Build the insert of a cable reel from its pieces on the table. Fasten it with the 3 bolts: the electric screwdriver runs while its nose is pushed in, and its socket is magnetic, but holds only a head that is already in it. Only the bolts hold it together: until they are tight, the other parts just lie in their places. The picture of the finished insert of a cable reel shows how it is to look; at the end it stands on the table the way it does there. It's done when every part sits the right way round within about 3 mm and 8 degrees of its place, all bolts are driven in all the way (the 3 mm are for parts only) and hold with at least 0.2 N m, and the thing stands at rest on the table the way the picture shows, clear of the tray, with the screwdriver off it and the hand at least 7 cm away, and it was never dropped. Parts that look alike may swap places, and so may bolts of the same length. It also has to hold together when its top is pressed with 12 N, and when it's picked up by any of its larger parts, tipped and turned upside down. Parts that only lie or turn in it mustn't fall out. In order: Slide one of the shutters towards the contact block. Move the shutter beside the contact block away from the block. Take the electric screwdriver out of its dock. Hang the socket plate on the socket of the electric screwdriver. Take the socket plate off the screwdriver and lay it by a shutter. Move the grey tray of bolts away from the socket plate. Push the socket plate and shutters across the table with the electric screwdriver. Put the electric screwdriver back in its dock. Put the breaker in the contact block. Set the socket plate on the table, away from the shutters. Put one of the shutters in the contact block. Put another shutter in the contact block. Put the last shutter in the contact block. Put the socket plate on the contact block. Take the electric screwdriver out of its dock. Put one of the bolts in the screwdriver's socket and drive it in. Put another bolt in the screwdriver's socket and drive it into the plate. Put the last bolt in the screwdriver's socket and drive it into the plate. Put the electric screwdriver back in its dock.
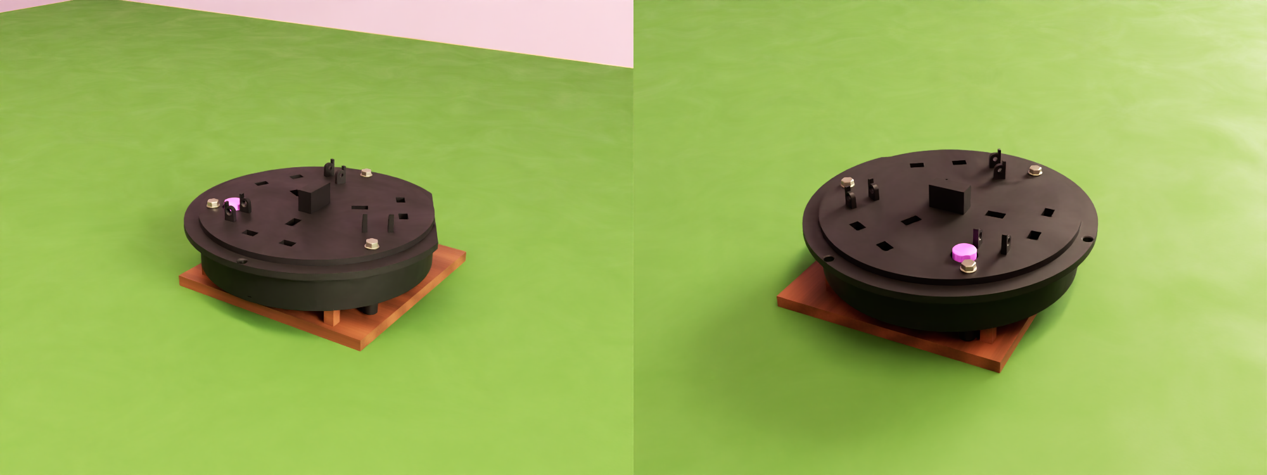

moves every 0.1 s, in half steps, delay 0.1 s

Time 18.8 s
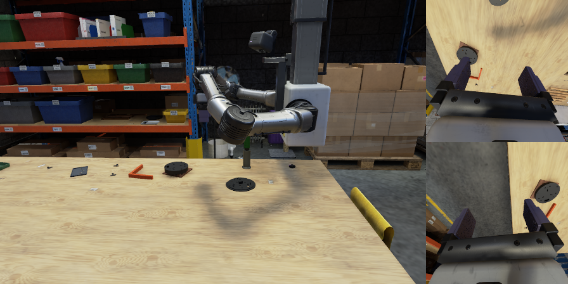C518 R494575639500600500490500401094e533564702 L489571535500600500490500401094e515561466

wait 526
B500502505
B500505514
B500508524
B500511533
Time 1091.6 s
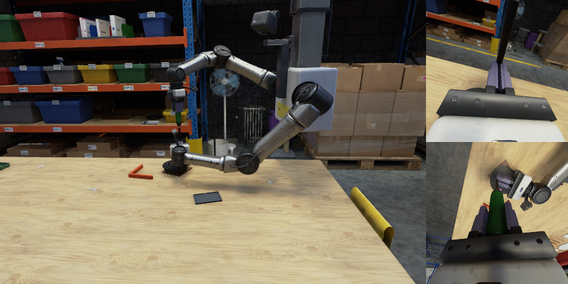C518 R453573594500600500554500416030e510508649 L453618595494500600600500506003e535618529

L498500501
L500502500
L500500500
hold
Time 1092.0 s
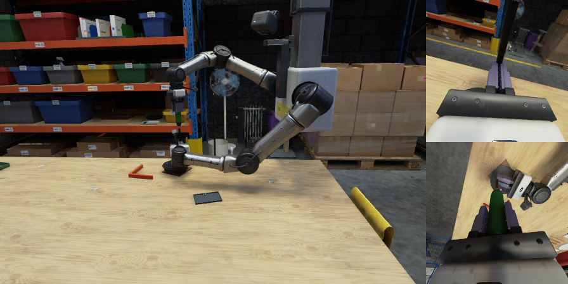C518 R453573594500600500554500416030e510508649 L453619595493500600600500507003e535618529

hold
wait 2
R500504500 L500500500
L500502500
L500502500
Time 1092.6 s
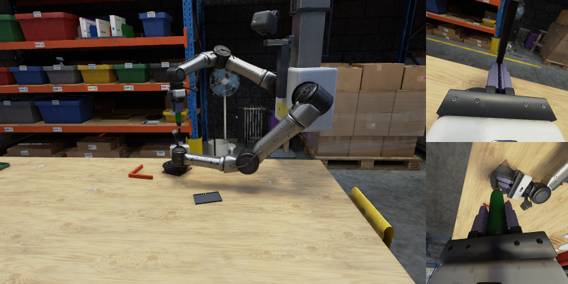C518 R453574594500600500554500416030e510508649 L453619595494500600600500506003e535618529

L500504500
L500504500
L500504500
L502506501
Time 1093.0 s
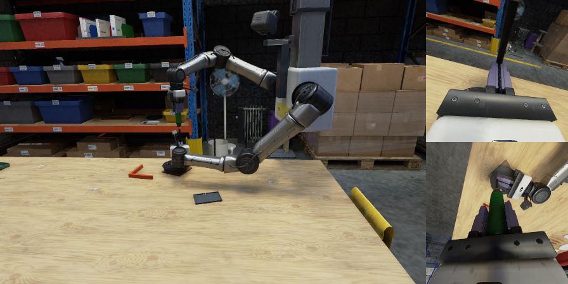C518 R453574594500600500554500416030e510508649 L453620596494499600600500506003e535618530

L500508500
L500510500
L500512500498500499509
L500516500
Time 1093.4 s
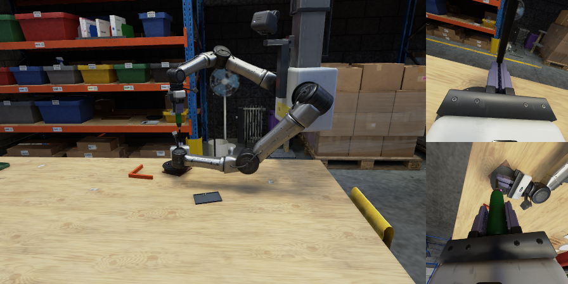C518 R453575594500600500554500416030e510508649 L453621596493499600600500507003e535618530

L500520500
L500518500
L500516500500500500497
L500500500
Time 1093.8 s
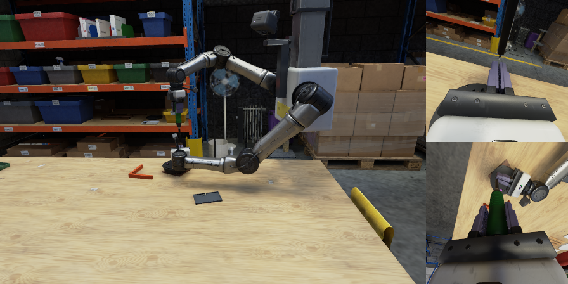C518 R453574594500600500554500416030e510508649 L453624596493500600600500507002e535618530

hold
L498494499500500500509
hold
hold
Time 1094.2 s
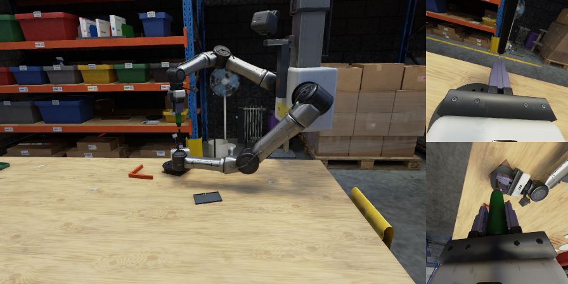C518 R453574594500600500554500416030e510508649 L453624596493500600600500507000e535618530

hold
hold
hold
L500500500
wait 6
